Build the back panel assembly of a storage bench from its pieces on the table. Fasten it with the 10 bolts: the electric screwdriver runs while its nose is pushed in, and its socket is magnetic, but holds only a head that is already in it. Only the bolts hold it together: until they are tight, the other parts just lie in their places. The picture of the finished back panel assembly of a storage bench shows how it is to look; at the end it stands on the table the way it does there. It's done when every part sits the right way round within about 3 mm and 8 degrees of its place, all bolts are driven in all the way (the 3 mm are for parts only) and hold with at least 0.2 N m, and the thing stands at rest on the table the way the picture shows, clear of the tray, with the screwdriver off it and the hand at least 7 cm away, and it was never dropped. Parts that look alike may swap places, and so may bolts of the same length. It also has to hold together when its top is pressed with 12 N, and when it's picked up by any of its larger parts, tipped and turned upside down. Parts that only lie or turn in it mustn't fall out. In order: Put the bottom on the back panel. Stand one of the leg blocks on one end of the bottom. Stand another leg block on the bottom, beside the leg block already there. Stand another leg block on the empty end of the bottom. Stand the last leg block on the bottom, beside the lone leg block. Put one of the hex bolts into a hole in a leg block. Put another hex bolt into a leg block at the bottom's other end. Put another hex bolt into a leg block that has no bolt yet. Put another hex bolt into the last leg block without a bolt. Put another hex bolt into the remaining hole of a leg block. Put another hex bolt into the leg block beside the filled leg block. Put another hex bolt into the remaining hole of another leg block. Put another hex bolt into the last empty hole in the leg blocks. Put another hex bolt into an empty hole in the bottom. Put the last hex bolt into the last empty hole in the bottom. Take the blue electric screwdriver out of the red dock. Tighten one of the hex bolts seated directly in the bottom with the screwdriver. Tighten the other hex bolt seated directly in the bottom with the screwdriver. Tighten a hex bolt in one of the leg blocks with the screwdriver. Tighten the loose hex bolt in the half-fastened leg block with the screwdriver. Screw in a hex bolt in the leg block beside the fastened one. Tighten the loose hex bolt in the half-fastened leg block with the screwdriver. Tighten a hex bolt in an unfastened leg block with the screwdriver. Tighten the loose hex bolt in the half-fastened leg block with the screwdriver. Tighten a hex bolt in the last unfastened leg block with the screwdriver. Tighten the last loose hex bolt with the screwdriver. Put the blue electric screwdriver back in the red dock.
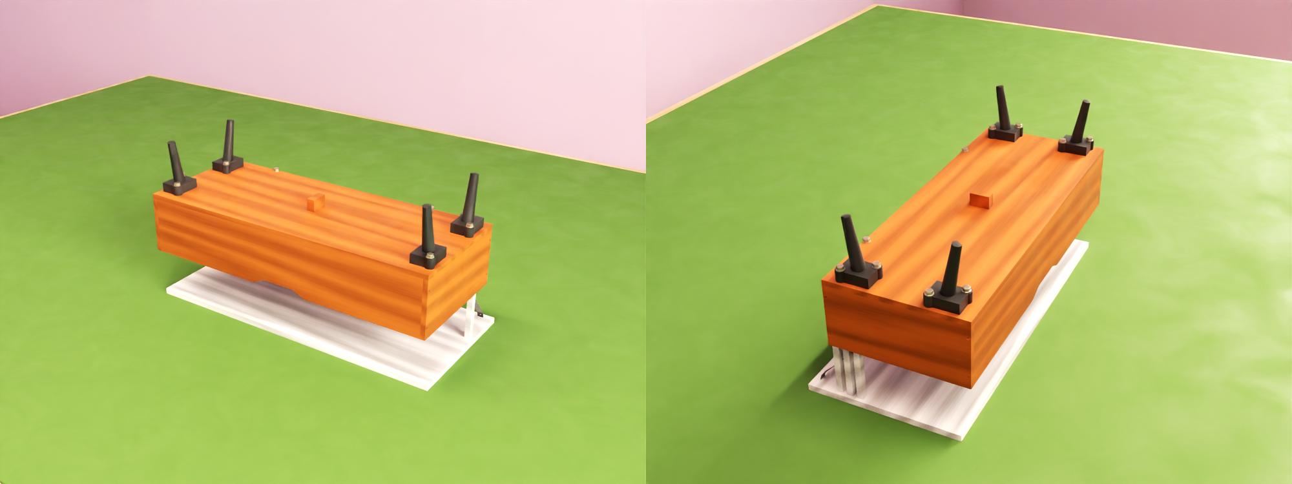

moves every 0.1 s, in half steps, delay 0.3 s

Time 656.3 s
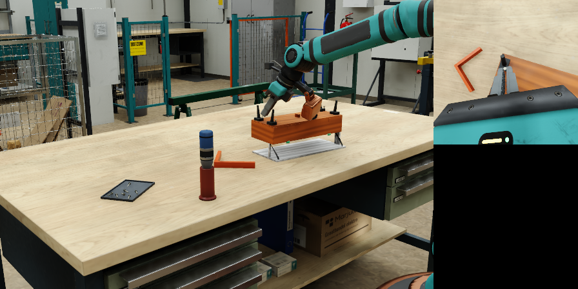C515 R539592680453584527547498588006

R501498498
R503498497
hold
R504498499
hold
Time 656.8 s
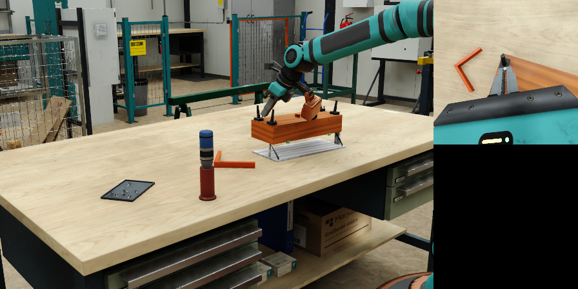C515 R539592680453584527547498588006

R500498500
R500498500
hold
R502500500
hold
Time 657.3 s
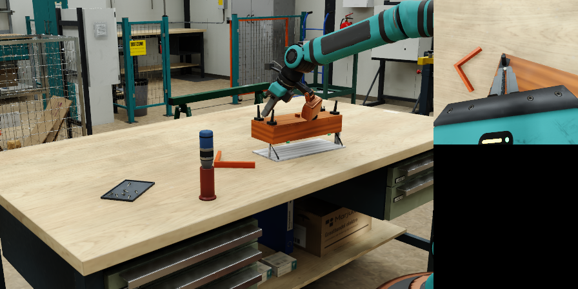C515 R539592680453584527547498588006

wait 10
R501498498
R501500498
R501504498
R502504500
R500504500
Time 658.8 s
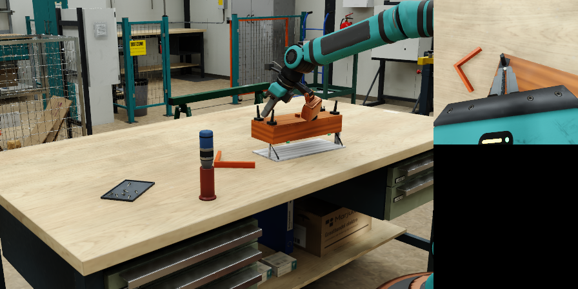C515 R539593680453584527547498588006

R502504500
hold
R502502500500500500514
R502498500500500500505
hold
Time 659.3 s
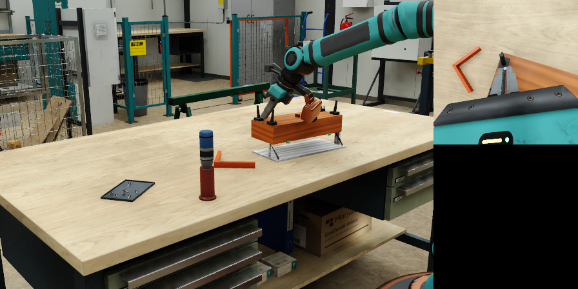C515 R539594680452584527547498588007

hold
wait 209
R501494498
R505486497
R508476492
R504462484
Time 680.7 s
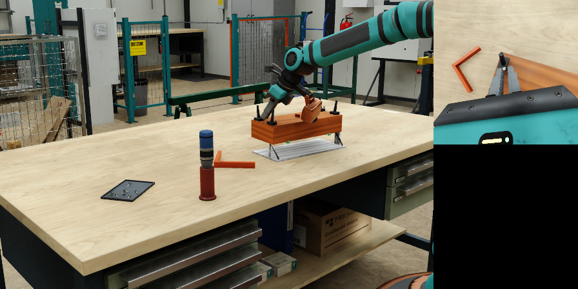C515 R539594680453584527547498588011

R491454471502498500500
R467454453507492496500
R446462435515480492500
R430472427524466488500
R426480426531456484500
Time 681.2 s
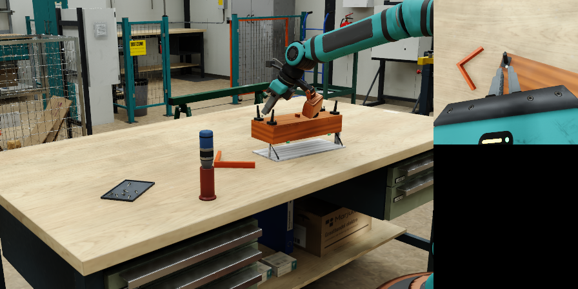C515 R539588677453584528547497588011

R424488427537452482500
R424492427536450480500
R424496427536450480500
R422500427536450479505
R422502427536450479500
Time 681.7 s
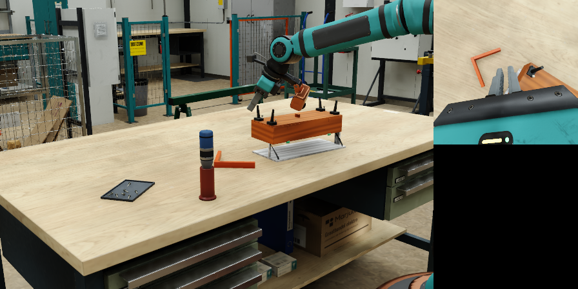C515 R523583661454583532518473595011

R421504425535450477500
R421506425535452477497
R421510423535452477500
R421512425535452477500
R421512425533452475500
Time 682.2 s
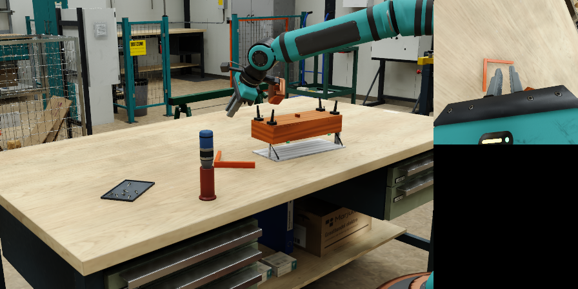C515 R505584644455581538475448582016

R422514427532454473500
R422516427534454473500
R422518427534454473500
R422518427534452473500
R422520427534454471500
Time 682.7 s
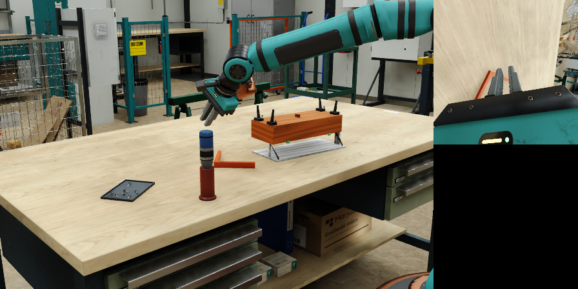C515 R486587628457579543438439550013

R422524429534454471500
R422528429533456469500
R423530433533456469500
R425530432533456467500
R426532434531456467500
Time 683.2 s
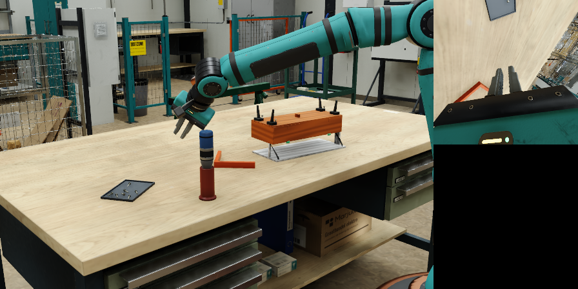C515 R468593611458576549414449506013

R427532432531456467500
R427538434531456467500
R427544434531460467500
R428548438526466471500
R436550444518476481500
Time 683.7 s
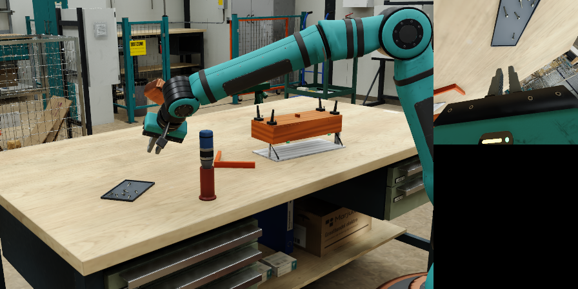C515 R450600596460574555409478464013

R452548457510488489500
R470542471503494497500
R485536483
R496522493
R501512498
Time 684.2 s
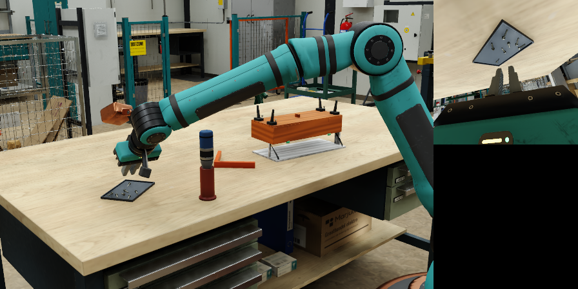C515 R435612583462572558417501445013

hold
hold
R502498500
hold
hold
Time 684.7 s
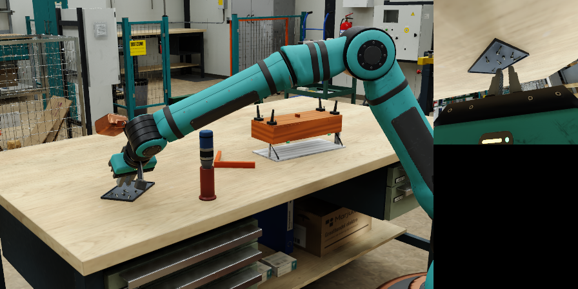C515 R434617582461572558417500444013

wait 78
R502498500
R502504500
R502512500502500500500
R500520500
R500522500502498500500
R502516500
R502508500
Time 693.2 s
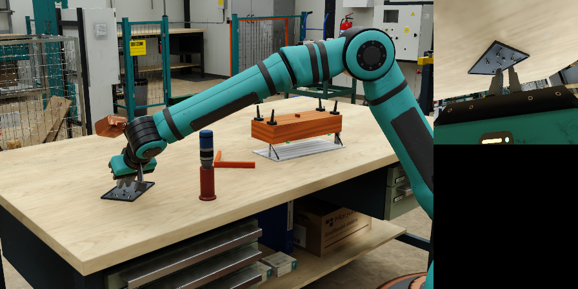C515 R434619582461571558417501444013

R502502500
R502502500
hold
R504500499
hold
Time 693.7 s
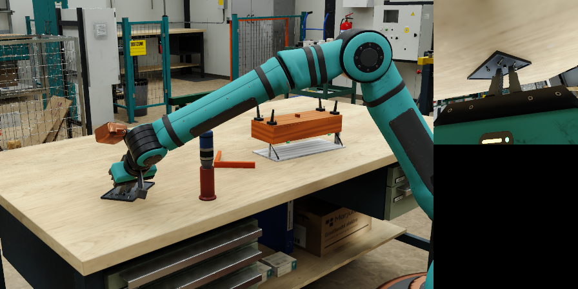C515 R433622582461571558418501443013

R502500500
R502498500
R502498500500500500487
hold
hold
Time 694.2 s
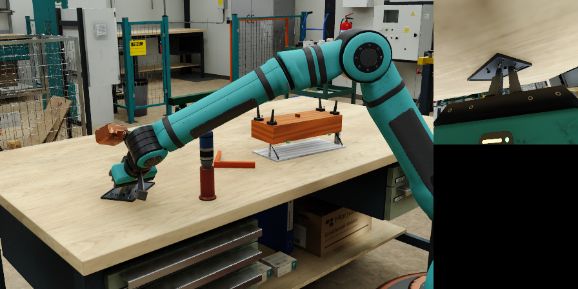C515 R434623582461571558418501443013

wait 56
R502494500
R502484500
R504472501
R508450508
R517430518
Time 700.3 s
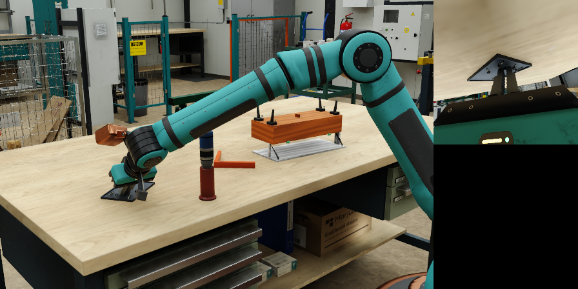C515 R434623582461571558418501443006

R531414533499504502500
R545406548494508508500
R557406562489514515500
R565410568483520521500
R571418569479526524500
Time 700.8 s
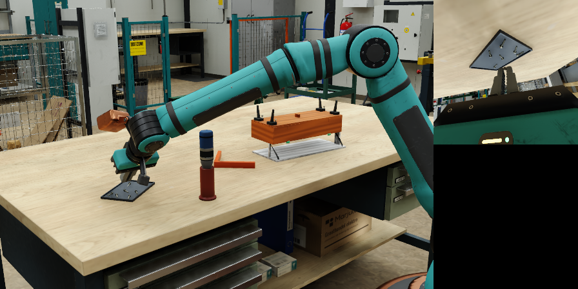C515 R437610586461571558417500444006

R575426568476528527500
R577432569476528527500
R582436570474530527500
R586440571474530527500
R590442570476530527500
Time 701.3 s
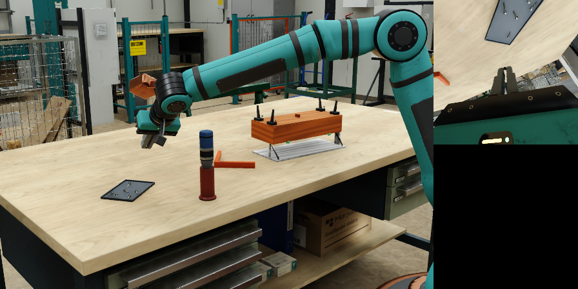C515 R452592601458573554411478461006

R592446571475530525500
R594448571475530523500
R596454570473530523500
R596458570475528523500
R598460568475530523500
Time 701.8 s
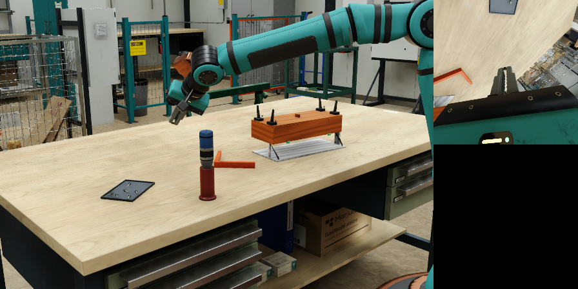C515 R471579617455574549412454489006

R600462568475530523500
R602466567472530521500
R604470569472530521500
R604472567472530520500
R605476566474530519500
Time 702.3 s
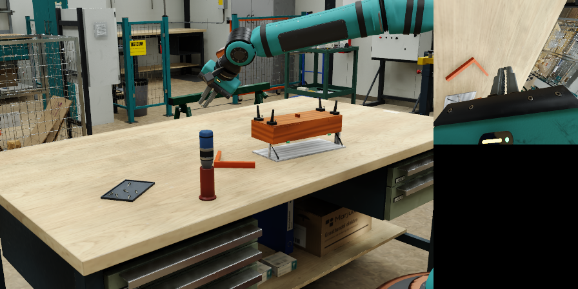C515 R493571633452576544423439520006

R607478566474530519500
R607482566472532520500
R609486563471532518500
R608488561471530518500
R610492561473530517500
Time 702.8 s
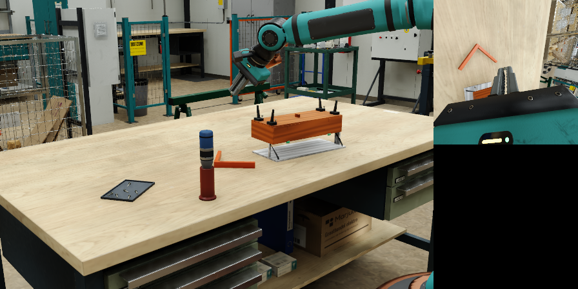C515 R517566649449577539442436550006

R612494560471530518500
R612498560471532516500
R614500558470532514500
R611504556470532514500
R613506554470532514500
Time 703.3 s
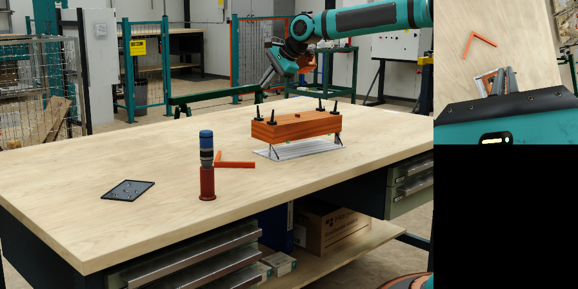C515 R541564663446577533467444576006

R613512554470532514500
R612514552470532514500
R612518552468532512500
R612520552468532512500
R612528552468532512500
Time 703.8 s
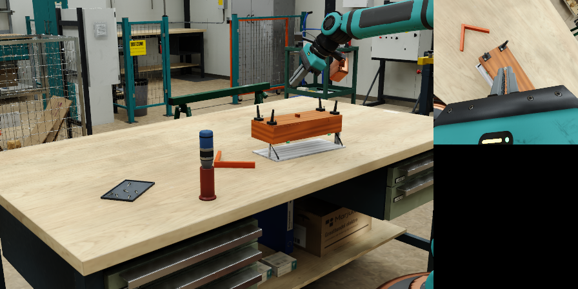C515 R566566676444578529494462592006

R612532550468532512500
R611538548469530510500
R607544547473526507500
R596552546481518505500
R583558543488512503500
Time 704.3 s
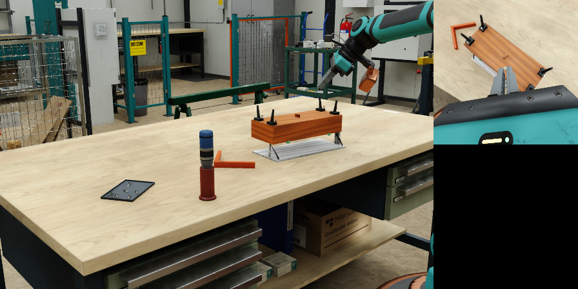C515 R592571688441578523521487597006

R561560536
R536558528
R513546519
R499530511500500498500
R493518504
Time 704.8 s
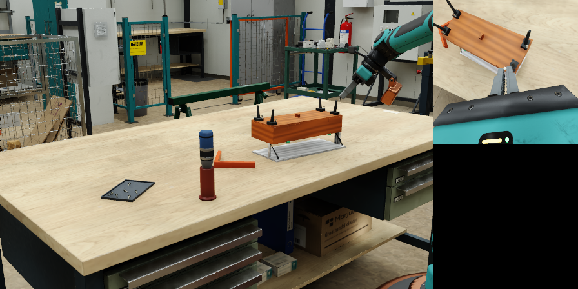C515 R611584698441578521532499595006

R492510500
hold
hold
hold
hold
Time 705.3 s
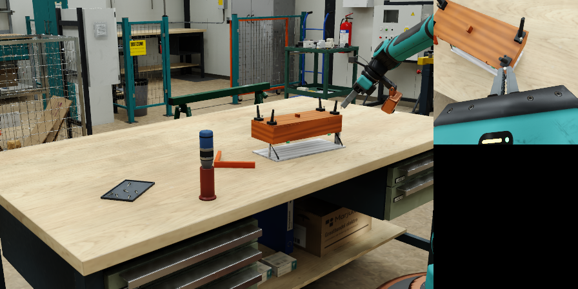C515 R611590700441578520532499595006

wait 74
R500498500
R496500501
R494502501
R490504501
R492504500
R494504500
hold
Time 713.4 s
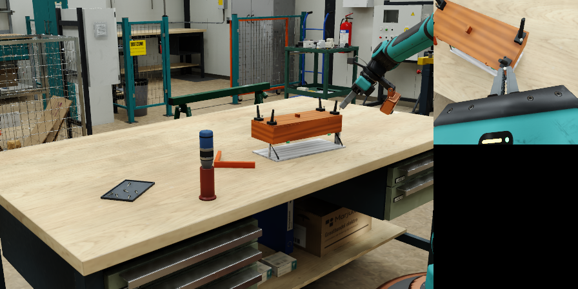C515 R610591701441578520532499595006

R500502498
hold
R501502498
hold
R500500498
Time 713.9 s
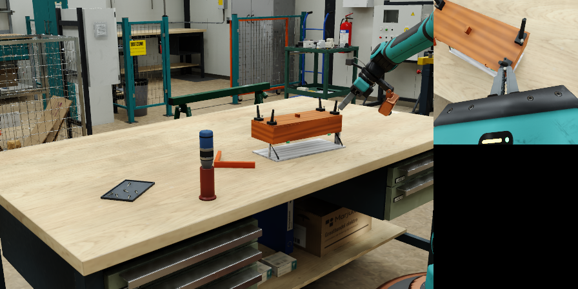C515 R609592701441578520532499595006

hold
R497498497
R499498496
R501498496
hold
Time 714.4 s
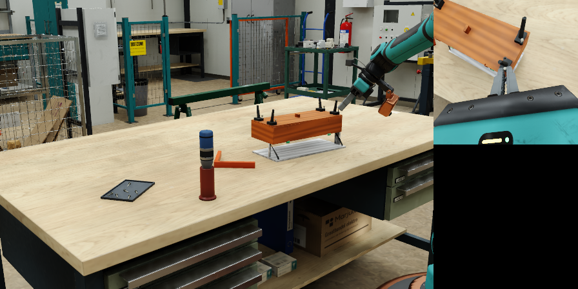C515 R609592701441578520532499595006

R502498500
hold
R500500500
hold
R499500496
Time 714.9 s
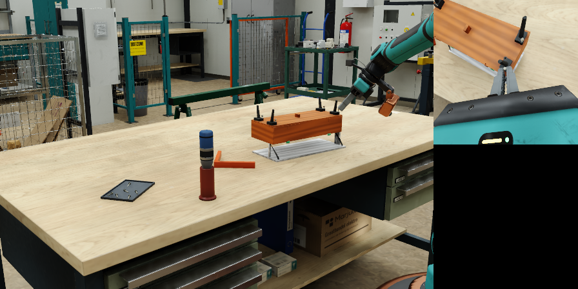C515 R609592701441578520532499595006

hold
hold
hold
hold
hold
